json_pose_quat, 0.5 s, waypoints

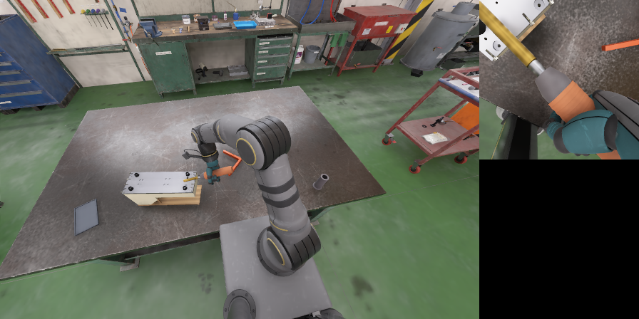R 320 183 966, -89 6 -46, 42 -31 -85, 0, tips 30 55 86, 16 30 60, 5 29 59. Base. Camera 12 145 1549, 58 -12 -81, -20 -98 0
{"arm": {"position": [0.320, 0.183, 0.966], "rotation": [0.325, -0.701, -0.488, 0.407], "gripper": 0.000, "thumb": [0.030, 0.055, 0.086], "index": [0.016, 0.030, 0.060], "middle": [0.005, 0.029, 0.059]}, "base": [0.000, 0.000, 0.000]}

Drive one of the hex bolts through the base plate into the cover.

{"arm": {"position": [0.300, 0.161, 0.942], "rotation": [0.344, -0.705, -0.490, 0.380], "thumb": [0.029, 0.059, 0.083], "index": [0.018, 0.038, 0.045], "middle": [0.005, 0.040, 0.047]}}
